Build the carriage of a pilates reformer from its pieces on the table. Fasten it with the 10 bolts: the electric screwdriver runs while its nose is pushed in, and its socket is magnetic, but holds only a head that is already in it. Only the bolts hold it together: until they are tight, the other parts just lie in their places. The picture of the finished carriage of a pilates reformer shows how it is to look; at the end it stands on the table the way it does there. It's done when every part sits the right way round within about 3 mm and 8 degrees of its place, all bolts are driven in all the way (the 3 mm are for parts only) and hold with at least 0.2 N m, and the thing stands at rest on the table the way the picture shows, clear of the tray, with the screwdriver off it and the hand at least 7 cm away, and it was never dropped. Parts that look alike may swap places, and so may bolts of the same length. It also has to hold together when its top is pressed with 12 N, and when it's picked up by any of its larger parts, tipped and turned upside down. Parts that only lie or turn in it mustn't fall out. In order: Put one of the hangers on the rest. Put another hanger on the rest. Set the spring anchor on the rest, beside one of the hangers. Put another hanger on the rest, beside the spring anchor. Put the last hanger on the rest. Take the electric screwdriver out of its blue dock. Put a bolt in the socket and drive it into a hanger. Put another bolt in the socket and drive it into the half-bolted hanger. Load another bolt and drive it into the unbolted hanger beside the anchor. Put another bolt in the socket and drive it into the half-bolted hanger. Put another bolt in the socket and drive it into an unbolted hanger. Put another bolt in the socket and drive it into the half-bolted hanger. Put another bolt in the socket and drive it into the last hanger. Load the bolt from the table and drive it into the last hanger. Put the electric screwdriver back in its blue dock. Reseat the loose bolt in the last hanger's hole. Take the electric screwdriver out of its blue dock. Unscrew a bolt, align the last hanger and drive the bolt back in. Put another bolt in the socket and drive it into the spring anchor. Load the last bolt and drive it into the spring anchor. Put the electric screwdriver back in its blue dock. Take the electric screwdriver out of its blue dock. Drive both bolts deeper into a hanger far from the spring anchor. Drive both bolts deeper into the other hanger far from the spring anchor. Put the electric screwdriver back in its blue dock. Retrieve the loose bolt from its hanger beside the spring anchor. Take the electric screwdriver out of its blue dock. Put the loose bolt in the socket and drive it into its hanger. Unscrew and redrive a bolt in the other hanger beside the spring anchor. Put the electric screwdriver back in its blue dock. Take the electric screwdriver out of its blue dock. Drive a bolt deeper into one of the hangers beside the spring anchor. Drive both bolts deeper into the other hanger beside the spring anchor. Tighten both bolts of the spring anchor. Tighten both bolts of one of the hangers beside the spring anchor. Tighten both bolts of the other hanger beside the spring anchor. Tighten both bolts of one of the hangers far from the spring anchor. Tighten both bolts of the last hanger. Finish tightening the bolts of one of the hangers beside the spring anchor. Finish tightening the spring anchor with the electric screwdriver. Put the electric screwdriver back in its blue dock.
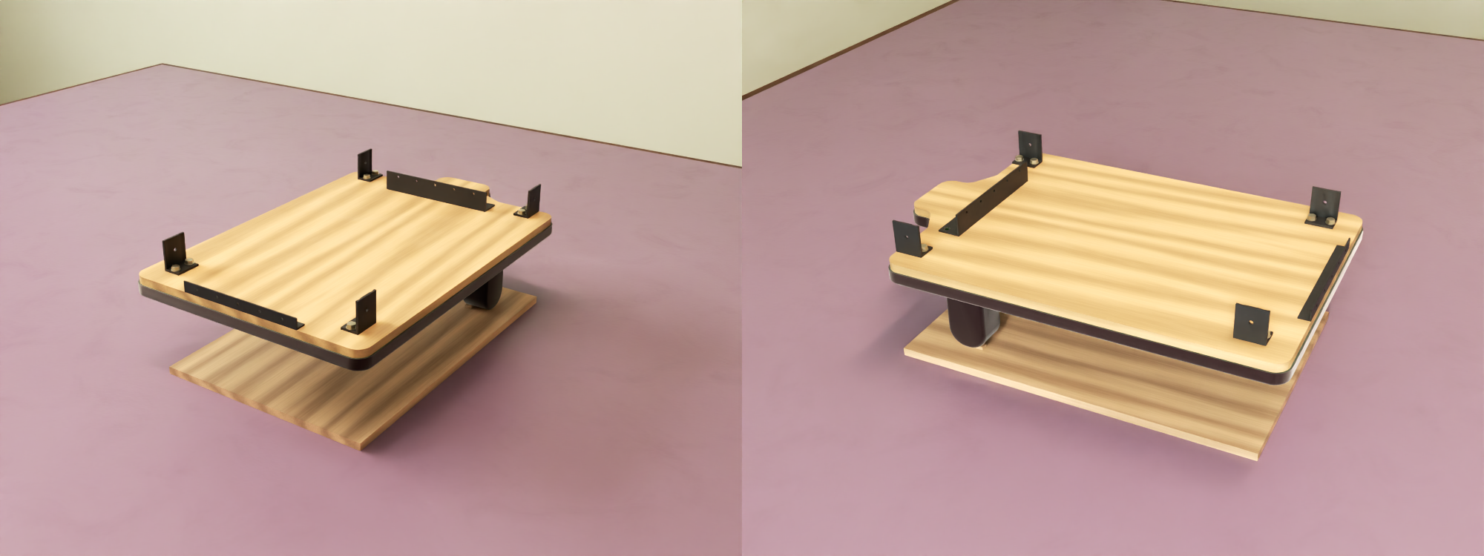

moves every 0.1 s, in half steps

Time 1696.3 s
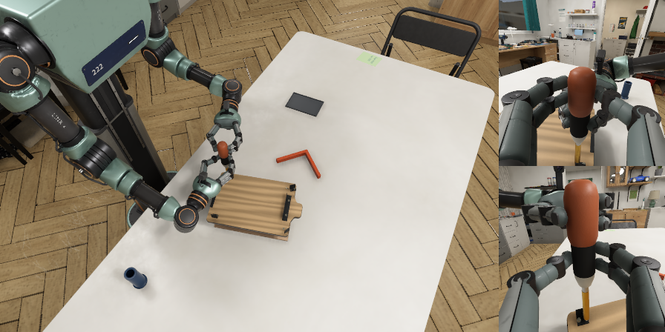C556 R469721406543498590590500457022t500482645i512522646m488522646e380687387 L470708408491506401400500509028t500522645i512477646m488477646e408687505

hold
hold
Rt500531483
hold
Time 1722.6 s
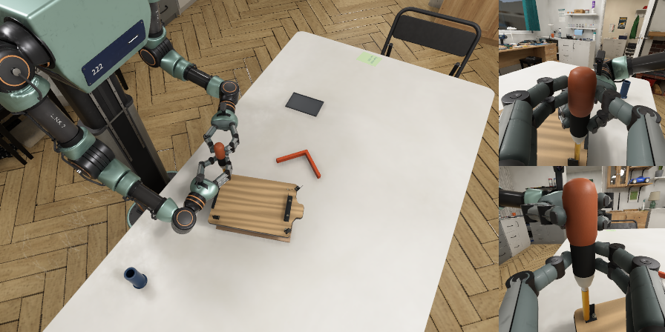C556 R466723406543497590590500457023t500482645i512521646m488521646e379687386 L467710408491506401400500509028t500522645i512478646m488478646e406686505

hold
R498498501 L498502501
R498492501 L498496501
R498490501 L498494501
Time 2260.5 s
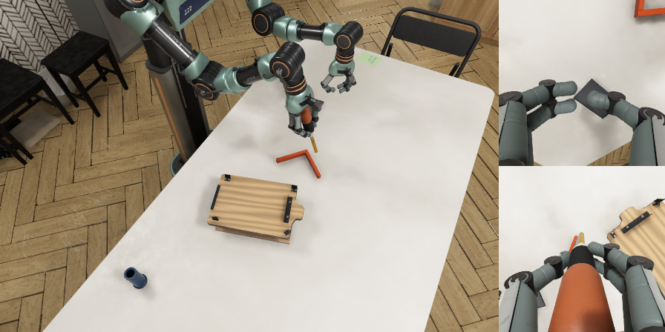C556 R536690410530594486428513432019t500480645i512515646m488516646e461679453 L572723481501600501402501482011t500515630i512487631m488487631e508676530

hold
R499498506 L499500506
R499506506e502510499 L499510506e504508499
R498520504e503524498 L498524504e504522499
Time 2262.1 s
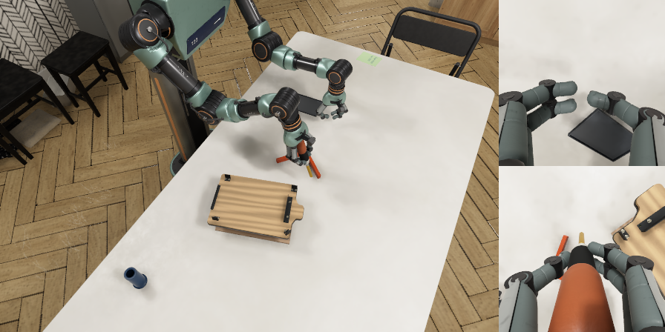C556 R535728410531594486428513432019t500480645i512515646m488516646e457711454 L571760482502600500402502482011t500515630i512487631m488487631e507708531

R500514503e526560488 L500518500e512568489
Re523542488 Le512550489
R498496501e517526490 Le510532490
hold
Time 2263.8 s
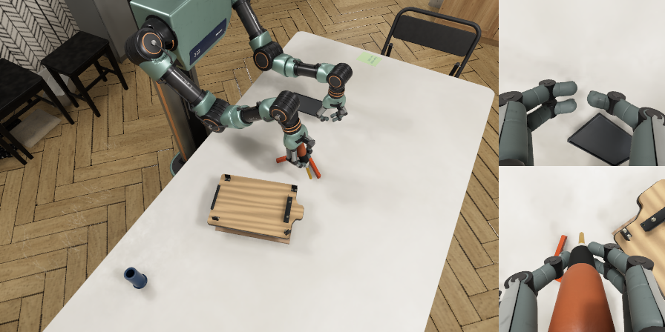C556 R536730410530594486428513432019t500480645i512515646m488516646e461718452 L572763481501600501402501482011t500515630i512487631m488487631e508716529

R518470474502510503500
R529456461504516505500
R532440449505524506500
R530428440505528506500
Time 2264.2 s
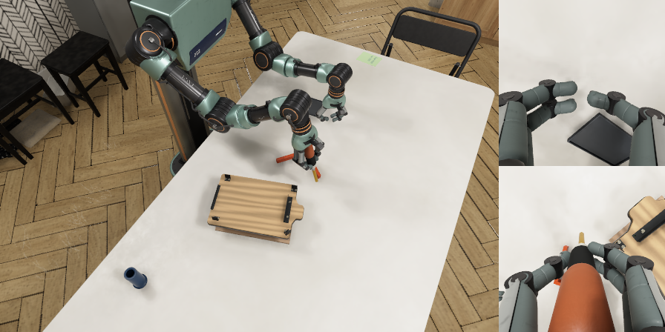C556 R541723402525596485420512441019t500480645i512515646m488516646e468709444 L572763481501600501402501482011t500515630i512487631m488487631e508716529

R522426436506532508500
R512430432508538507500
R494448428509544506500
R473472420510552507500
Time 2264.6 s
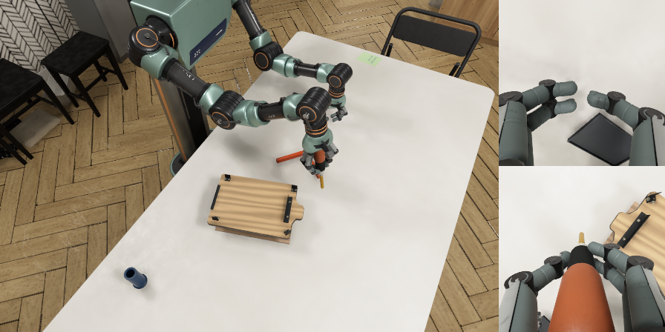C556 R544710388516598485407510464019t500480645i512515646m488516646e474690433 L572763481501600501402501482011t500515630i512487631m488487631e508717529

R455496416513558508500
R446510413513562508500
R437520418512564506500
R429522421514568505500
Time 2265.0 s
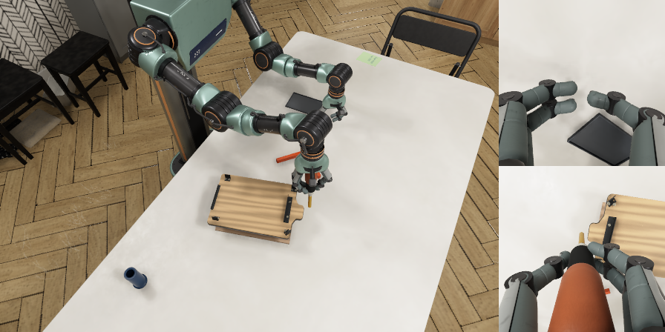C556 R533712370505599490400506508019t500480645i512515646m488516646e470681421 L572763481501600501402501482011t500515630i512487631m488487631e508717529

R430520430514564505500
R432516438512558506500
R445510456508544504500
R461506474505530504500
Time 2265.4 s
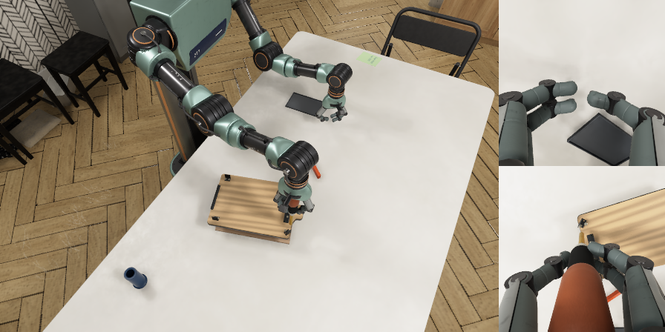C556 R520717357499600498411500546019t500480645i512515646m488515646e465675413 L572763481501600501402501482011t500515630i512487631m488487631e508717529

R477502489502516503500
R489498498
R498494504499502498500
hold
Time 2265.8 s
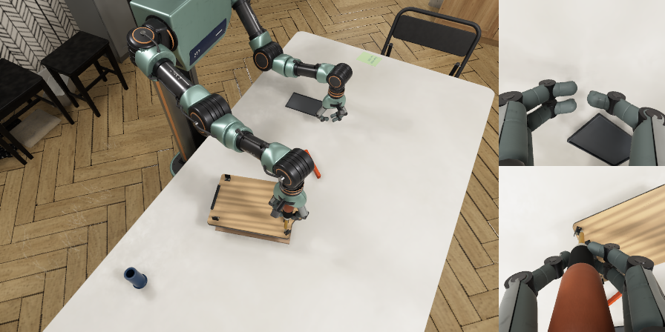C556 R518717355498600500415498553019t500480645i512515646m488515646e464673412 L572763481501600501402501482011t500515630i512487631m488487631e508717529

R496496505
hold
hold
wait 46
R496500505
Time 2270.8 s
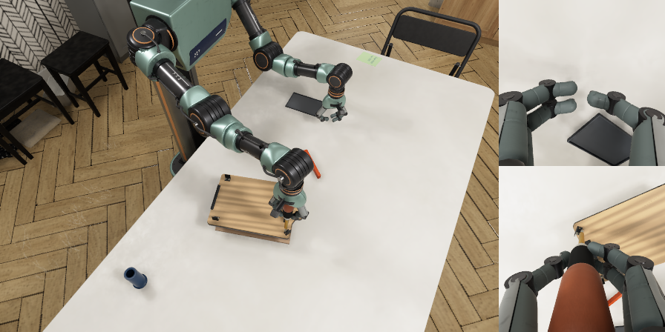C556 R518717355498600500415499553019t500480645i512515646m488515646e464674412 L572763481501600501402501482011t500515630i512487631m488487631e508717529

R498506504
R498512504
R498514504
R496514505
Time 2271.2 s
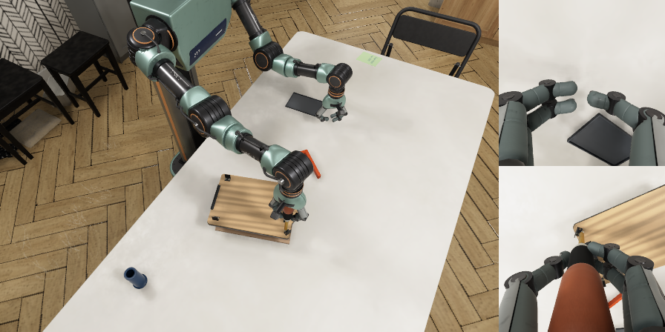C556 R518720355498600500415499553019t500480645i512515646m488515646e464674412 L572763481501600501402501482011t500515630i512487631m488487631e508717529

R496510505
hold
hold
hold
hold
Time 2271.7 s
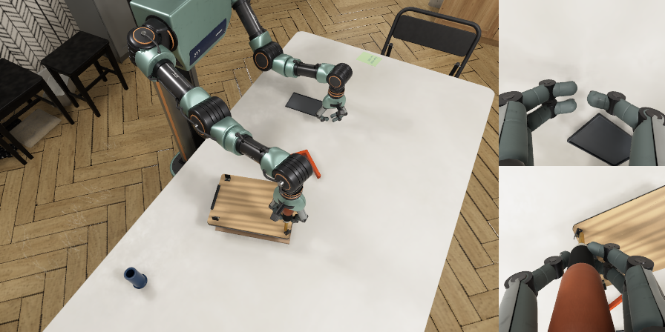C556 R518722355498600500415499553019t500480645i512515646m488515646e463675412 L572763481501600501402501482011t500515630i512487631m488487631e508717529

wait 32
R496496505
R495496506
R495498506
R495500506
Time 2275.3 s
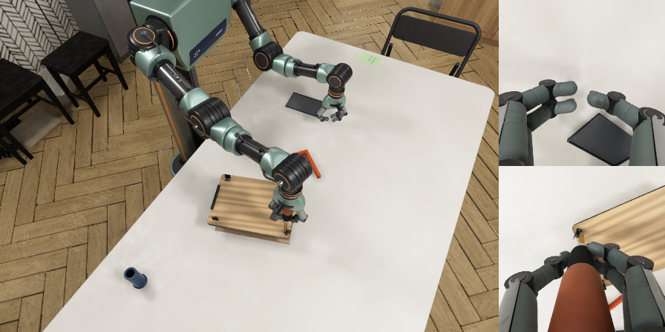C556 R518723355498600500415499553019t500480645i512515646m488515646e463676412 L572763481501600501402501482011t500515630i512487631m488487631e508717529

hold
R496500505
hold
hold
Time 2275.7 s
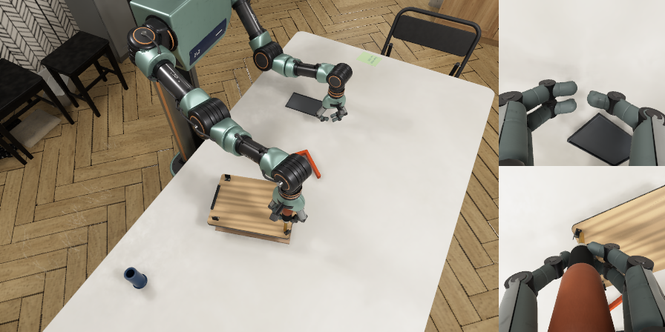C556 R517723355498600500415499553019t500480645i512515646m488515646e463677412 L572763481501600501402501482011t500515630i512487631m488487631e508717529

hold
hold
hold
hold
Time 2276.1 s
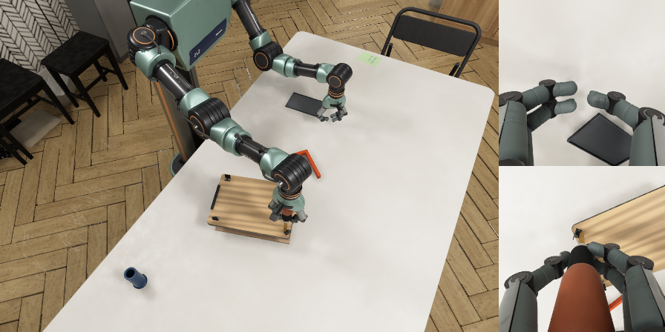C556 R517723355498600500415499553019t500480645i512515646m488515646e463677412 L572763481501600501402501482011t500515630i512487631m488487631e508716529

Ri500476489
R498498504498494501500
R498498504498466501500
R498498504500436500500
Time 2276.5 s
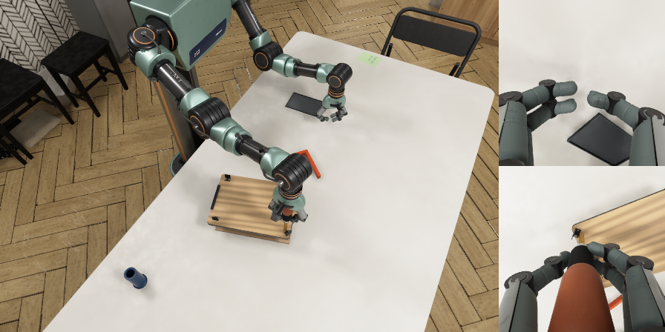C556 R518723355498600499411498546019t500480645i512515646m488515646e463677412 L572763481501600501402501482011t500515630i512487631m488487631e508716529

R498498504500420500500
R497498502500416500500
R498498504500416500500
R498496504500418500500
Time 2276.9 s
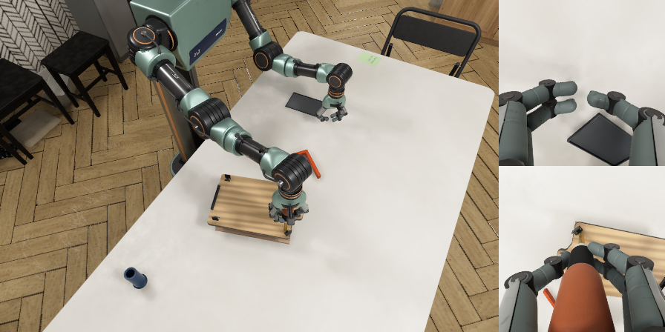C556 R518723355499600499401498489019t500480645i512515646m488515646e463677412 L572763481501600501402501482011t500515630i512487631m488487631e508716529

R496496505500418500500
R496492505499422498500
R496494505499448498500
hold
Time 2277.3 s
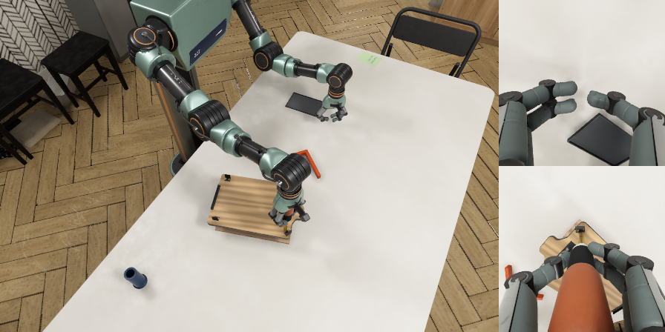C556 R518724355500600498418499443019t500480645i512515646m488515646e462679412 L572763481501600501402501482011t500515630i512487631m488487631e508717529

R498494504500496500500
hold
hold
hold
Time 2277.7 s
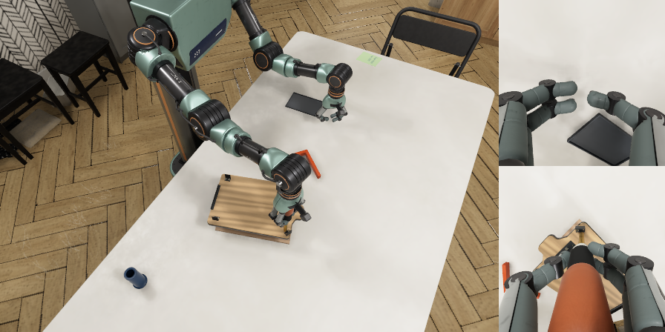C556 R518724355500600499419499441019t500480645i512515646m488515646e463678412 L572763481501600501402501482011t500515630i512487631m488487631e508717529

R496494505498490501500
R496494505498454501500
R496494505499418498500
R496494505500400500500
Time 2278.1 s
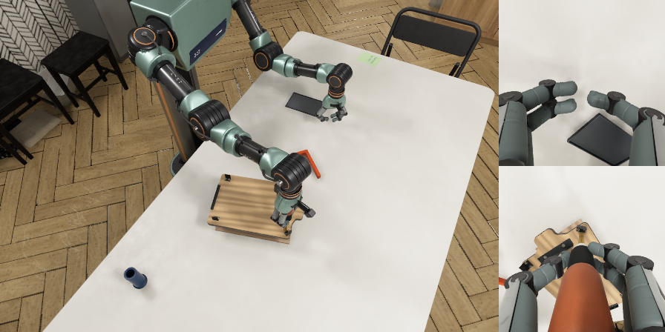C556 R518724355500600498440499420019t500480645i512515646m488515646e462679412 L572763481501600501402501482011t500515630i512487631m488487631e508717529

R496494505500398500500
R498496504500398500500
R498496504500398500500
R498494504500398500500
